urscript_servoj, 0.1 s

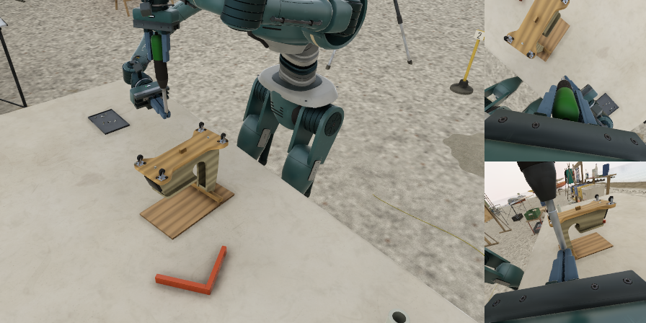R joints 39 49 -64 96 -43 46 -92, 420 -71 174, 1 96 -27, 100 -1 0, 2. L joints 103 2 -87 85 -84 98 -62, 424 -59 358, 11 8 -99, 56 -83 -1, 34. Torso joints 452. Base. Camera 899 927 800, -49 -64 -60, -79 61 0
servoj([0.6742, 0.8634, -1.1167, 1.6675, -0.7556, 0.8088, -1.5996]) # right
rq_move(251) # right
servoj([1.7999, 0.0316, -1.5230, 1.4899, -1.4640, 1.7142, -1.0875]) # left
rq_move(177) # left
set_torso([0.452])
set_base([0.000, 0.000, 0.0000])

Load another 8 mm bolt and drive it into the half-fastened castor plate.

servoj([0.6701, 0.8635, -1.1036, 1.6692, -0.7404, 0.8159, -1.6069]) # right
rq_move(255) # right
servoj([1.8002, 0.0326, -1.5246, 1.4954, -1.4655, 1.7146, -1.0833]) # left
rq_move(255) # left
